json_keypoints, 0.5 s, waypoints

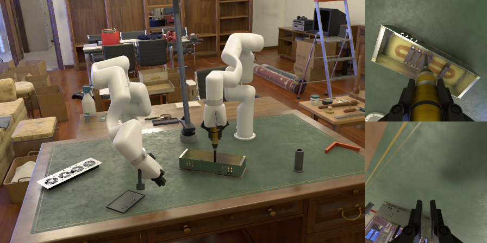R 534 -264 76, -10 54 -84, -65 -67 -36, 11. L 415 28 202, 0 -1 -100, -12 -99 1, 32. Camera 1867 -446 856, -91 20 -36, 24 97 -5
{"right": {"points": [545.8, -328.9, 176.5, 543.9, -253.9, 81.6, 523.9, -274.8, 70.5]}, "left": {"points": [414.8, 28.4, 321.8, 412.2, 1.7, 202.0, 418.2, 53.5, 201.6]}}

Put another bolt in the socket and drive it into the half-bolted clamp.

{"right": {"points": [541.4, -350.7, 188.0, 554.1, -306.8, 76.0, 523.2, -309.5, 75.7]}, "left": {"points": [414.5, 28.7, 322.7, 413.9, 17.5, 202.8, 416.4, 37.4, 202.6]}}
